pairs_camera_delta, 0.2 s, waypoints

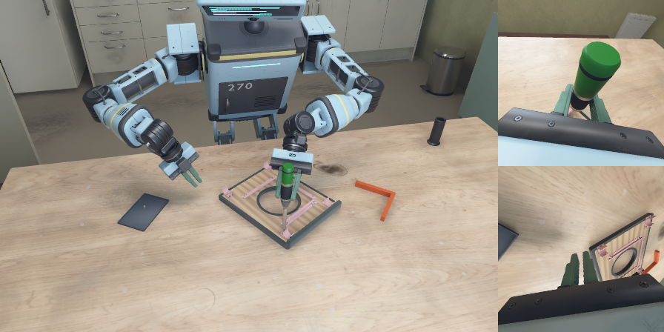R -169 48 1259, 45 66 60, 71 -67 21, 9. L 99 77 1067, -21 93 -31, -97 -15 21, 31. Base. Camera 876, -1 -80 -60

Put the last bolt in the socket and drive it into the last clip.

R: position x=-21 y=+6 z=-2 rotation rx=-8.4 ry=-14.6 rz=-9.1 grip=+1 | L: position x=+0 y=-1 z=+0 rotation rx=-0.1 ry=+0.0 rz=+0.0 grip=-31 | base forward=+0 left=+0 turn_left=+0.0
